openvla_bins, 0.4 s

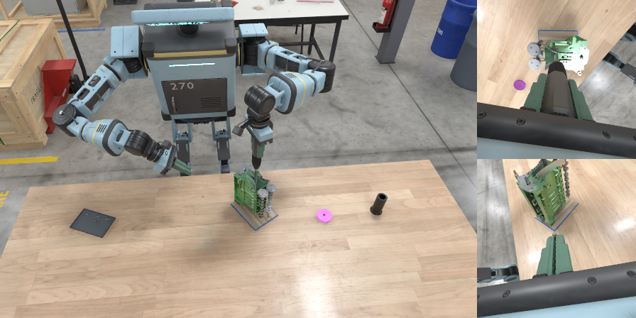R -183 43 1300, 79 47 39, -8 72 -69, 2. L 64 -29 1198, 0 69 72, -42 -65 63, 31. Base. Camera 1191, 0 -69 -72

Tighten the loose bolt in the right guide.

128 128 128 128 128 128 0 128 130 130 128 128 128 0 128 128 128
